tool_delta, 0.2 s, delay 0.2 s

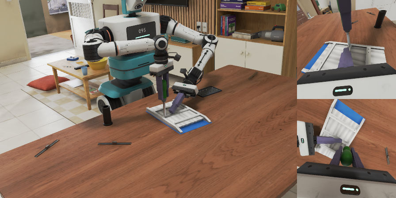R 29 592 1440, 0 100 -1, -62 -1 -79, 35. L 67 683 1464, -54 47 -69, -79 0 62, 0. Base. Camera 722, -3 39 92, 100 7 0

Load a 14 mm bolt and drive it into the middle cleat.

R499500504500499500465 L500500500 B500500500
